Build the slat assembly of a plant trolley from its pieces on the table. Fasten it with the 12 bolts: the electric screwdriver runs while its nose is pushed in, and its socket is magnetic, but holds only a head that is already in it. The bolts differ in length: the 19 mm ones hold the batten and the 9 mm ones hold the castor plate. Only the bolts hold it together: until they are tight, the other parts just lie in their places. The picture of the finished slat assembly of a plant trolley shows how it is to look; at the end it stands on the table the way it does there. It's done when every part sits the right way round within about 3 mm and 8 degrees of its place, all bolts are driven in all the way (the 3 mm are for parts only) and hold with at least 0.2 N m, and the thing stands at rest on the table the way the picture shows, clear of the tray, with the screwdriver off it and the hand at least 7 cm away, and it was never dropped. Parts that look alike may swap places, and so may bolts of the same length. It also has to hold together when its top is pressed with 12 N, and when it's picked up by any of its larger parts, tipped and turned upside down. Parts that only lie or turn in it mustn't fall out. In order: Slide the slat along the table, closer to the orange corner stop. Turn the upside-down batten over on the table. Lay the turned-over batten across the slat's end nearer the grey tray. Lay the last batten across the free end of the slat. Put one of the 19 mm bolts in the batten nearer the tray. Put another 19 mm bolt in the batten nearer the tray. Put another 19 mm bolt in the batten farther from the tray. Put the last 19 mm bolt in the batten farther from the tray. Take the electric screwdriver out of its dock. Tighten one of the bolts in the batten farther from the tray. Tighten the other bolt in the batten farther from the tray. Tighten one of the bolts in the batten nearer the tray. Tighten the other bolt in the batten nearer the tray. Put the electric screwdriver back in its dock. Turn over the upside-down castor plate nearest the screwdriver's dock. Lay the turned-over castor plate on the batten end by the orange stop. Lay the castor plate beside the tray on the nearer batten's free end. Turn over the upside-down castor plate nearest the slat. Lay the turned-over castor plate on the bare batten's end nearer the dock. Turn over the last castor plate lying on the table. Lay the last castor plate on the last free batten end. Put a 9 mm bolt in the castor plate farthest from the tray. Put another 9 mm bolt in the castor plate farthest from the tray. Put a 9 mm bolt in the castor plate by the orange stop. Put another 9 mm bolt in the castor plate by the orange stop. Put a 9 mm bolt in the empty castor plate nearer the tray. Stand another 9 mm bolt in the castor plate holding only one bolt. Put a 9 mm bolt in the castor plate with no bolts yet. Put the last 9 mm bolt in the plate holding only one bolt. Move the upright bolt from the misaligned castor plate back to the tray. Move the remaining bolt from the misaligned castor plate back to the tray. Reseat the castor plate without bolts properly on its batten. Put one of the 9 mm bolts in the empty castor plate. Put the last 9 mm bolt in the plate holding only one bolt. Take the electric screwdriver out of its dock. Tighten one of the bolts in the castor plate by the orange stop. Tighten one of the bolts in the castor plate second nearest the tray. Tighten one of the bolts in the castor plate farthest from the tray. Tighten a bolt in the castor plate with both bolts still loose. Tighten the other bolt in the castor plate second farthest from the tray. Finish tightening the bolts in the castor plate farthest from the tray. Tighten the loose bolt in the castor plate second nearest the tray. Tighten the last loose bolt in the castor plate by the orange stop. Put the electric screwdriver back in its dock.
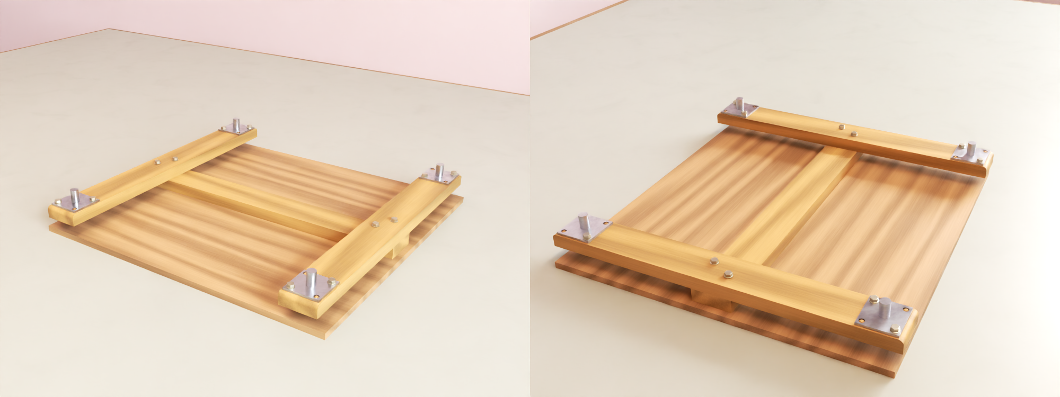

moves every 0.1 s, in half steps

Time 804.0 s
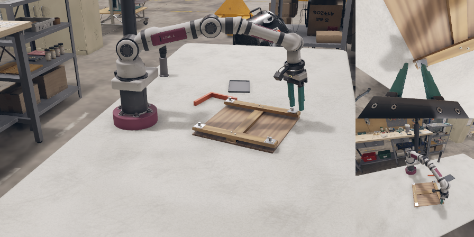C524 R604648598515598509450500586035

hold
R500500500
hold
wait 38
R500500500500500500494
hold
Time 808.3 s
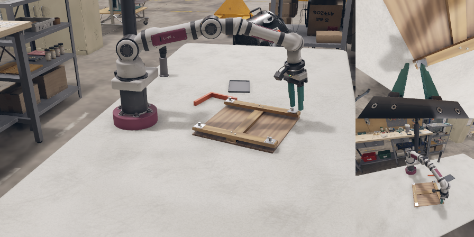C524 R604648598515598510449499586030

R501502502500500500483
R501506502
R501510502
R500510500
R498510501
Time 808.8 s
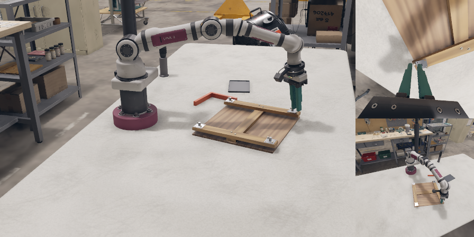C524 R604650598515598510449499586013

R498512501
R501510502500500500503
R502508499
R500508500
R500506500499500498495
